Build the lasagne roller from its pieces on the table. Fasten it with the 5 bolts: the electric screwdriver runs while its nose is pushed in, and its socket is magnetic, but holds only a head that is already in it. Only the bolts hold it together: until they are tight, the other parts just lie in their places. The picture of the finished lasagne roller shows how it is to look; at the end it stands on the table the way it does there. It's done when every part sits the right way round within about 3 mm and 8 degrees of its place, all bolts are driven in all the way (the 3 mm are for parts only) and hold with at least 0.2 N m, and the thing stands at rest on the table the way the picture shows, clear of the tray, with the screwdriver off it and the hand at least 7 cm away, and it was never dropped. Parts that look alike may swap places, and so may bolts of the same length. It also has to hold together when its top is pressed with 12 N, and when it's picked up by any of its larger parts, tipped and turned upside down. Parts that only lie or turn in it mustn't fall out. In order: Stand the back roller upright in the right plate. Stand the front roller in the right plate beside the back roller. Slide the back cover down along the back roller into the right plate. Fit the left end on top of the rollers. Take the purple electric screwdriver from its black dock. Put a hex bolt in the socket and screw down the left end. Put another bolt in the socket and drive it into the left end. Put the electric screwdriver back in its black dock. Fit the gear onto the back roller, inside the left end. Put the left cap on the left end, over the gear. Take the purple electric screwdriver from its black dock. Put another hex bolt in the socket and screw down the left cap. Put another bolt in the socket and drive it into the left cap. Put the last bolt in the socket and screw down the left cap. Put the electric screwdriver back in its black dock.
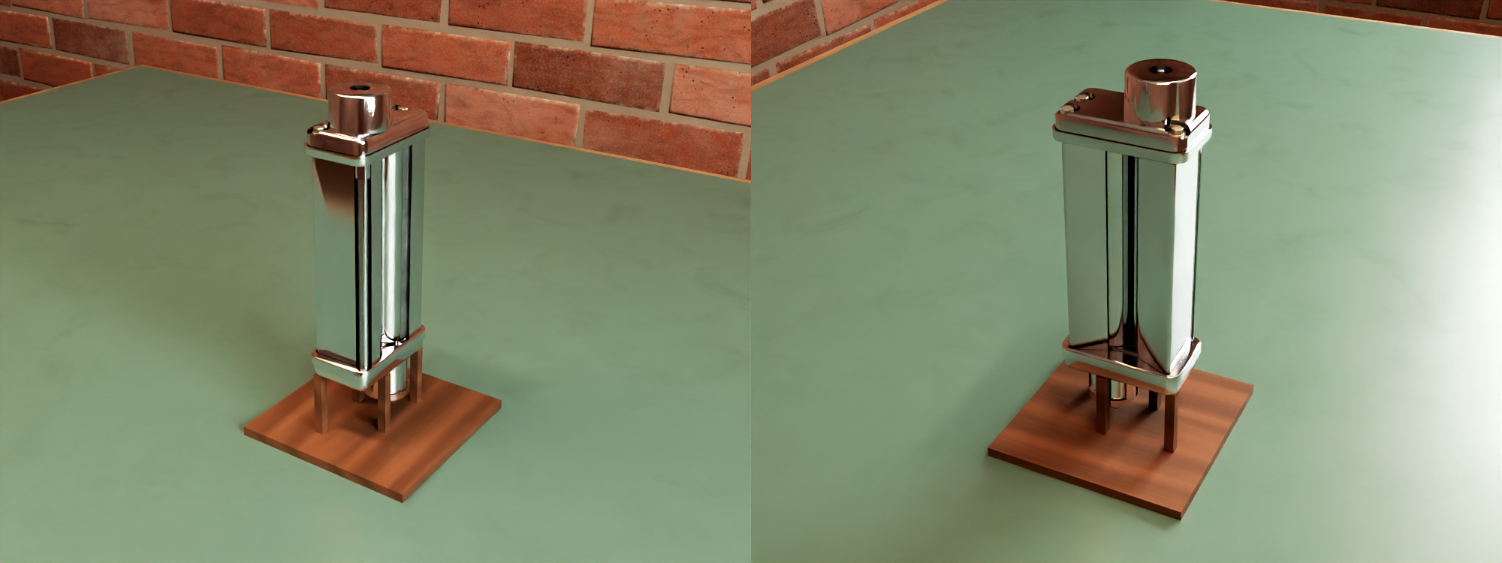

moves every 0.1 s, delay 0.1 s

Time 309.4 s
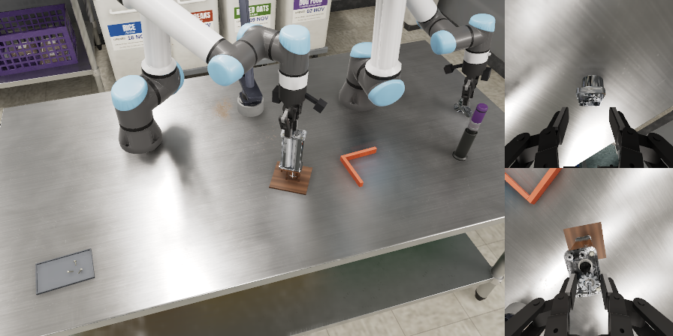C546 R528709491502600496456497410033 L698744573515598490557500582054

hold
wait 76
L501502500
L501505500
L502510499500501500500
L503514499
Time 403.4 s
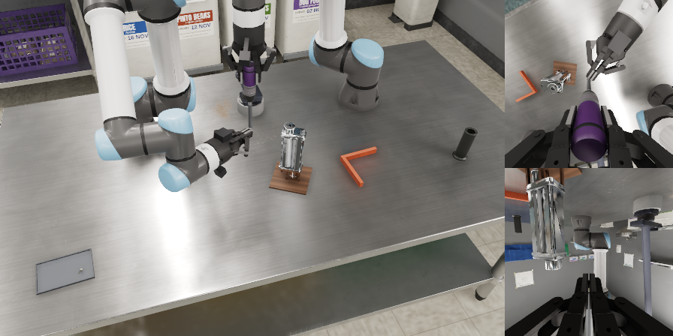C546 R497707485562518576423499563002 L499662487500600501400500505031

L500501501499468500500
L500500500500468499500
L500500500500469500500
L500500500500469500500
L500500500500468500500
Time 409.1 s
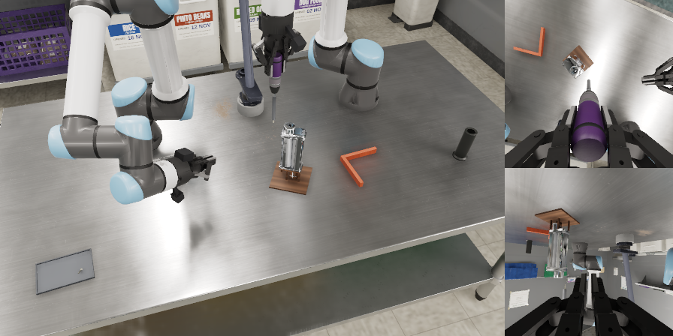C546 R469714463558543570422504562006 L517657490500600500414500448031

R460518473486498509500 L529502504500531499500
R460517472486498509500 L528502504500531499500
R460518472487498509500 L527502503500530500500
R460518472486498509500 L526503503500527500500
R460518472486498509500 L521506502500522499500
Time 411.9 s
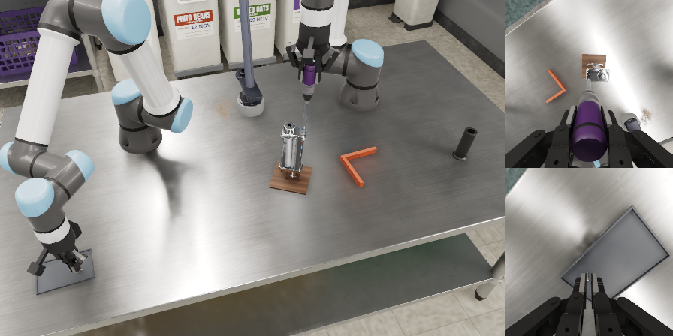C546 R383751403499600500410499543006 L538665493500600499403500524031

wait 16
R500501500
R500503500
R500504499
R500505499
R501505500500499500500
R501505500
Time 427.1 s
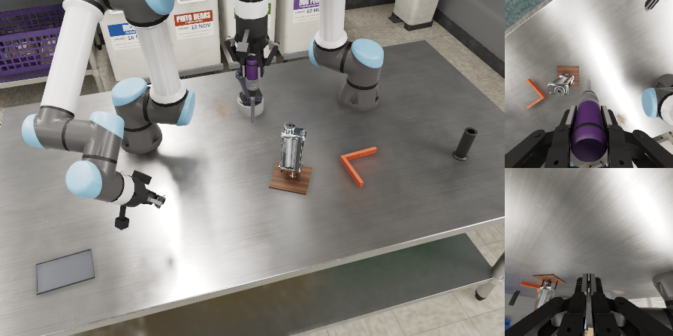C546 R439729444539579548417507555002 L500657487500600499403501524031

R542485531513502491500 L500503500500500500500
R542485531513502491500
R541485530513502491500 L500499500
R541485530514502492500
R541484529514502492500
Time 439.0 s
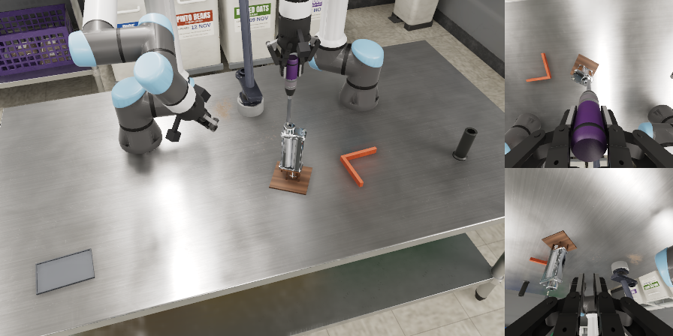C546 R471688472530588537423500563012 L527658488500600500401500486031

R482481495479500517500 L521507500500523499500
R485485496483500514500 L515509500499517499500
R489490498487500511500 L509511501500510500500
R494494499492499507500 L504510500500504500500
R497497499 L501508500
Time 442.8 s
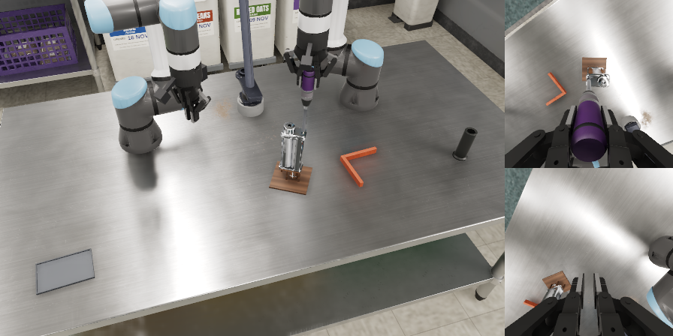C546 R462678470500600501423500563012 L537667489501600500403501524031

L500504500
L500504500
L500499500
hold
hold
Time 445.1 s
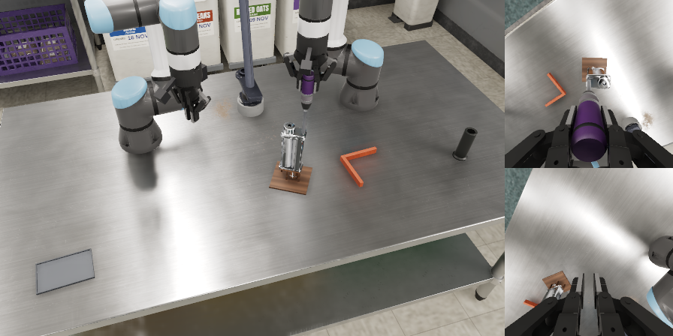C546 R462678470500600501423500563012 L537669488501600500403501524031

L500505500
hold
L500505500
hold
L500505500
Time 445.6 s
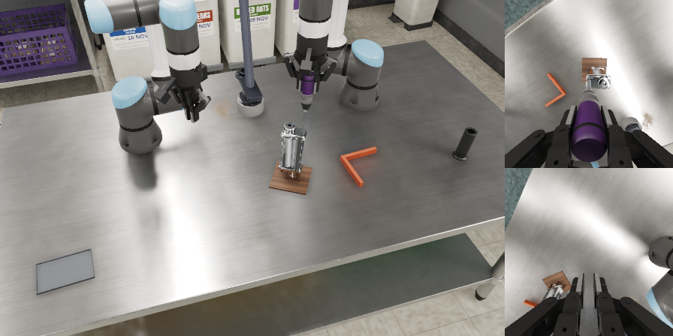C546 R462678470500600500423500563012 L537670488501600500403501524031

hold
L500505500
hold
L500505500
hold
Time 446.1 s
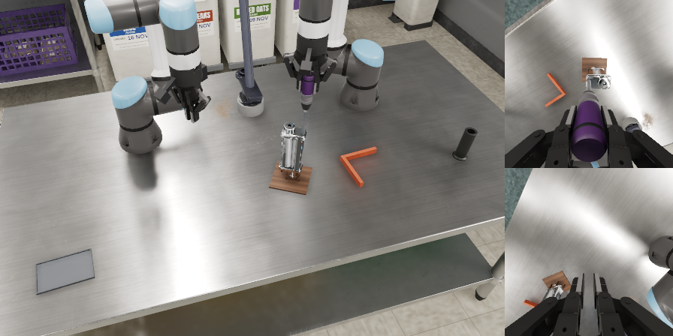C546 R462678470500600501423500563012 L537670488501600500403501524031

L500505500
hold
L500506500
L500505500
hold
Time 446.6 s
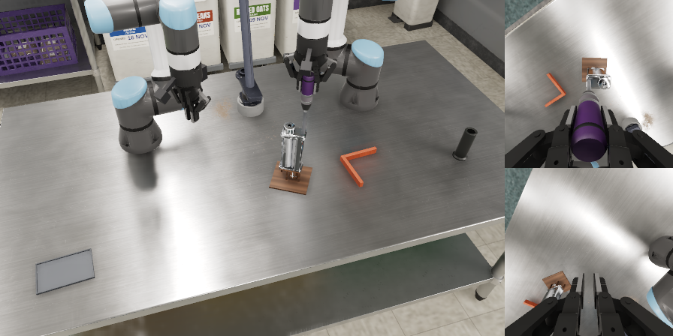C546 R462678470500600500423500563012 L537670488501600500403501524031

L500505500
hold
L500505500
hold
L500505500
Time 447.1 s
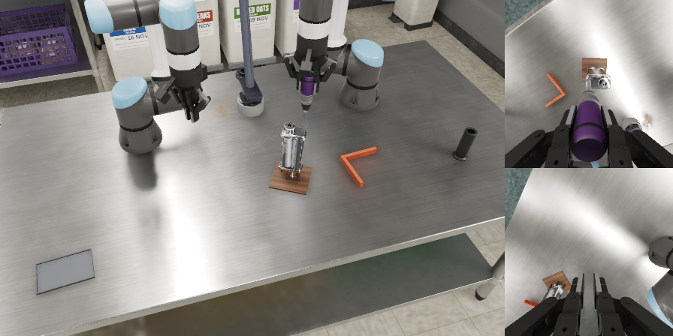C546 R462678470500600501423500563012 L537670488501600500403501524031

hold
hold
hold
hold
L500505500
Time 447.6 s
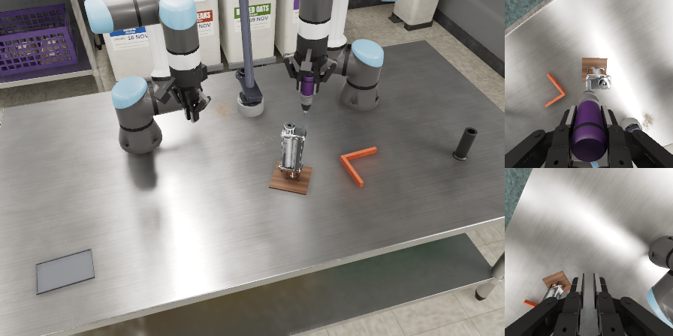C546 R462678470500600501423500563012 L537671488501600500403501524031

hold
hold
L500505500500501500500
hold
hold
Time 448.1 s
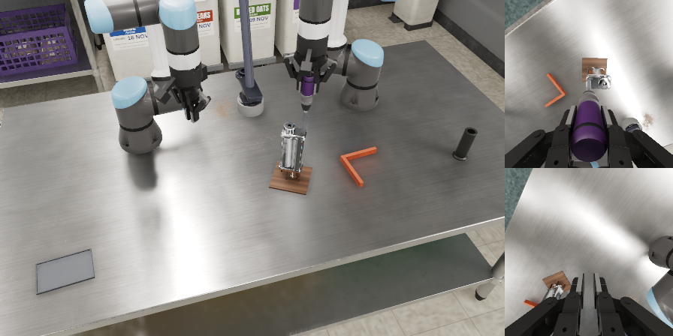C546 R462678470500600501423500563012 L537671489500600500403501524031

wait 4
L500504500
L500502500
L500499500
L500495500
L500488500
L500478500
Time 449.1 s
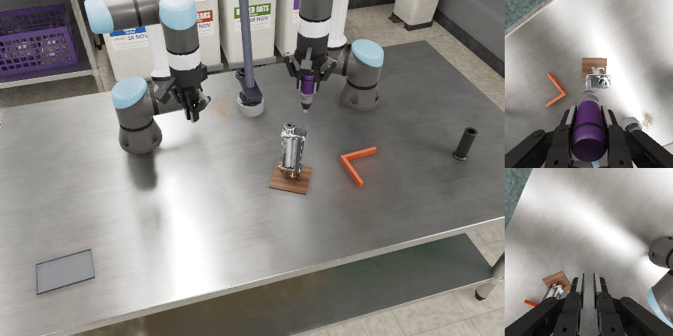C546 R462678470500600501423499563012 L537669488500600500403500525031

L504473501
L511475502500499500500
L521483504500497500500
L530491505500496500500
L538500507500496500500
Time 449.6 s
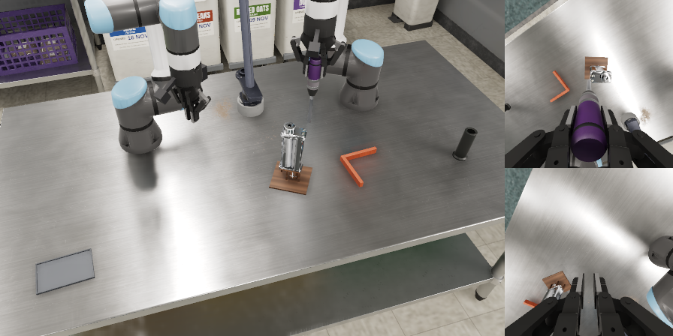C546 R462678470500600501423499563012 L542658489500600499403500523031

L546506508500495500500
L549509509500494499500
L550509510500494499500
L549509510500495499500
L549510510501495499500
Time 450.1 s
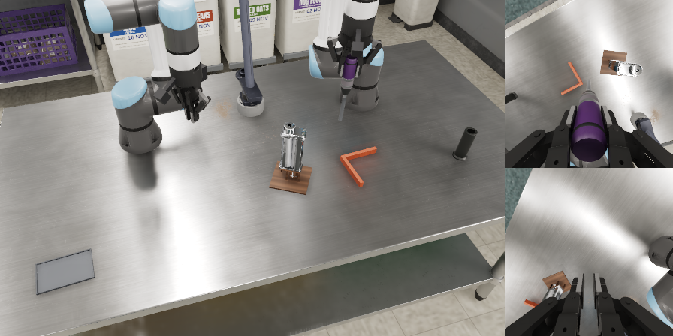C546 R462678470500600501423500563012 L566661494500600499401500513031

L549510510501494499500
L550510510500494499500
L550509509500495499500
L551509509500495499500
L550509509500494499500
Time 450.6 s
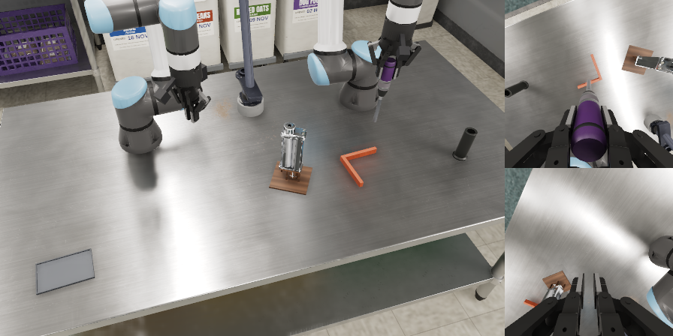C546 R462678470500600501423500563012 L594667499499600500400499503031

L550509509500494499500
L549509509501495499500
L550509510501495499500
L549510510500494499500
L549510509500494499500
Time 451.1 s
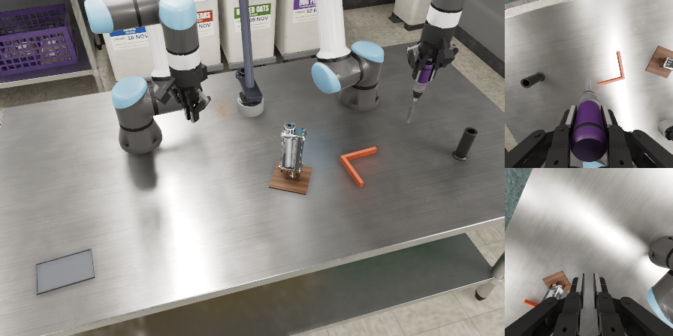C546 R462678470500600501423500563012 L621673505499600500400499493031

L550510509500495499500
L551509509500495499500
L551509510500494499500
L550509510501494499500
L550510509501495499500
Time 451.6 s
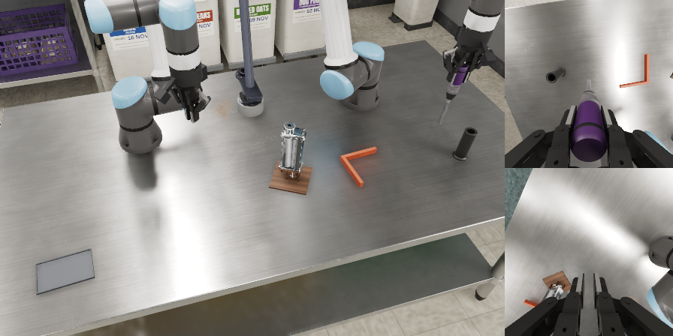C546 R462678470500600500423500563012 L648678510499600499402499483031

L548509508500495499500
L543513507500495499500
L537518506500496499500
L526526505500497499500
L515532503
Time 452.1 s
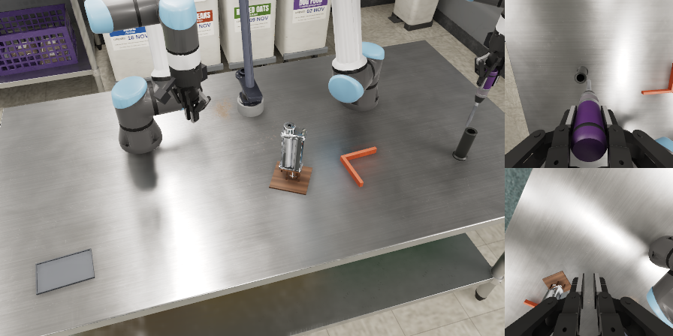C546 R462678470500600500423500563012 L672686514499600500404499474031

L507537501
L502540500
L500539500
L500534500
L500527500
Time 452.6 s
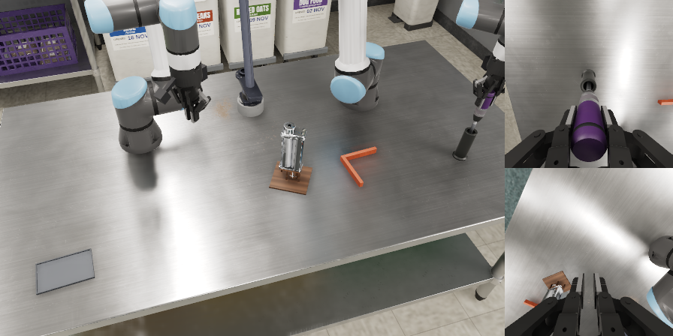C546 R462678470500600500423500563012 L676706515500600500404500472031

L499520500
L499513500
L500507500
hold
hold
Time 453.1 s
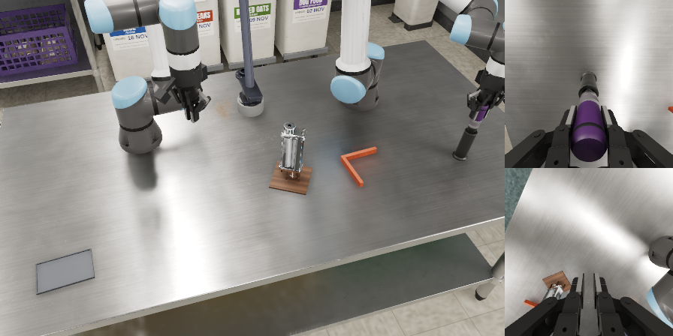C546 R462678470500600501423500563012 L676716516500600500404500472031

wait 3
L500500500
L500502500
L500503499
L500503499
L500503500
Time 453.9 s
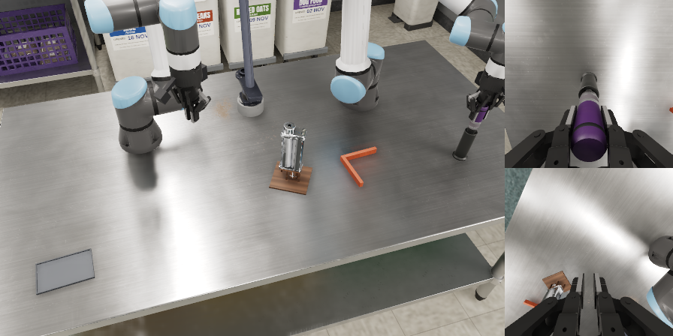C546 R462678470500600501423499563012 L676717515500600500404500472031

L500504500
hold
L500499500
hold
hold
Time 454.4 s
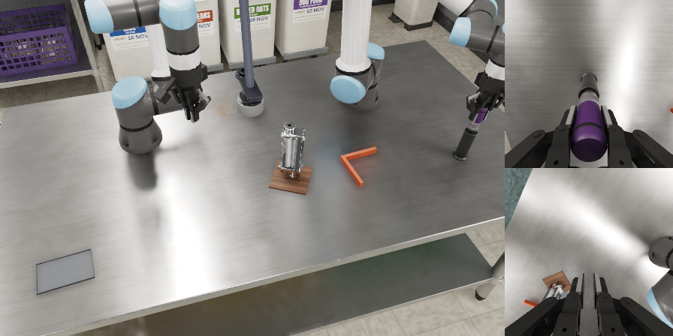C546 R462678470500600501423500563012 L676718515500600500404500472031

hold
hold
hold
L500500500500500500518
hold
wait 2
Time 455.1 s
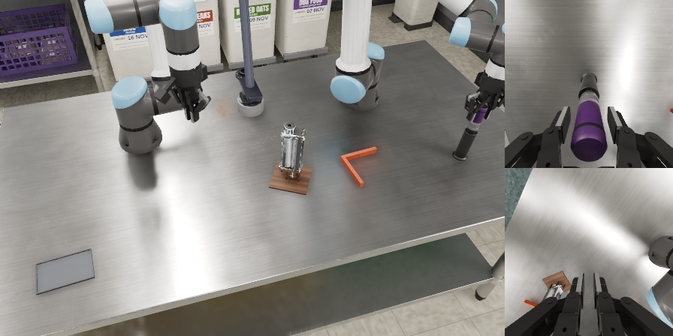C546 R462678470500600501423499563012 L676718515500600500404500472050

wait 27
L499497500
L500492500
L500485500
L500479501
L500472501
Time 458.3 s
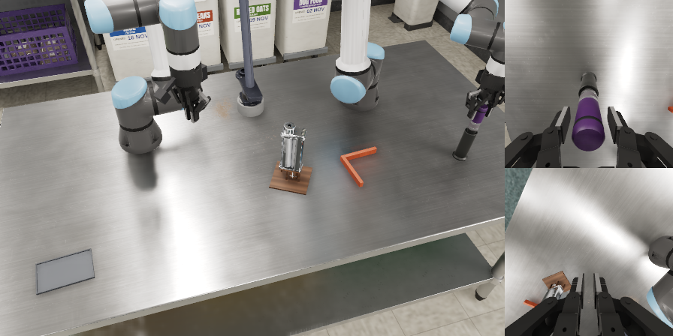C546 R462678470500600501423499563012 L676714515500600500404500472050

L501467500
L500466499
L500469499
L500477500
L500485500
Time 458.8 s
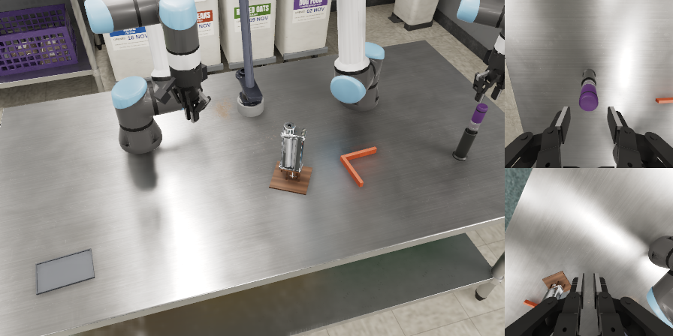C546 R462678470500600501423499563012 L676698515501600500404501472050

L500492500
hold
hold
hold
hold
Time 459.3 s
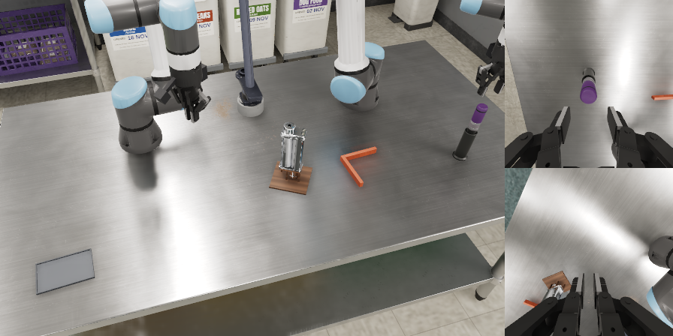C546 R462678470500600501423499563012 L676693515500600500404500472050

hold
hold
hold
hold
hold
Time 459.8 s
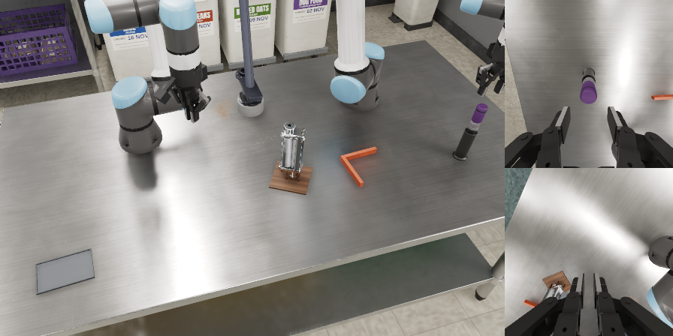C546 R462678470500600501423500563012 L676693515500600500404500472050

done
